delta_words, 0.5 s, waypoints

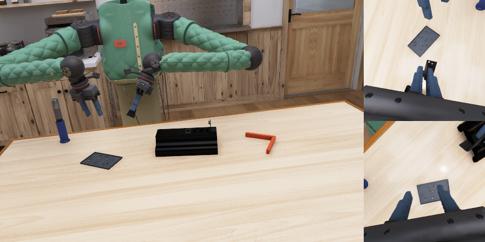R -403 446 1187, 17 98 13, 92 -11 -38, 54. L -240 446 1212, -46 82 -35, -12 33 94, 9. Base. Camera 635, -3 39 92, 100 8 0

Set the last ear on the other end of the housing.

R left 3 down 7 away 5 tipnear 8 ccw 9 tipleft 9 L right 46 down 18 near 6 tipaway 21 ccw 30 tipright 2 close 9 B500500500
